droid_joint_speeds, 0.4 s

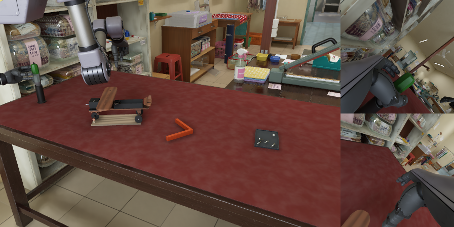R joints -2 8 121 7 -81 4, 450 -301 1002, 0 0 -100, 100 0 0, 96, tips 15 -12 123, 26 106 124, 5 106 125, -11 40 66, -27 38 59. L joints 16 16 54 119 -64 -26, 525 168 937, 2 -100 -1, -100 -2 -6, 59, tips 15 -10 124, 24 -84 125, 5 -85 125, -14 -85 122, -36 -85 109. Torso joints 593. Base. Camera -994 -514 1391, 90 -3 -43, -4 -100 -1

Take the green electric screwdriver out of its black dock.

[0.00, 0.00, 0.00, 0.00, 0.00, 0.00, 0.00, 0.000, 0.000, 0.000, 0.000, 0.000, 0.000, 0.000, 0.000, 0.000, 0.000, 0.000, 0.000, 0.000, 0.000, 0.000, -0.01, -0.03, 0.03, -0.02, 0.03, 0.01, 0.38, 0.000, 0.000, 0.000, 0.000, 0.000, 0.000, 0.000, 0.000, 0.000, 0.000, 0.000, 0.000, 0.000, 0.000, 0.000, 0.000, 0.000, 0.000, 0.000]
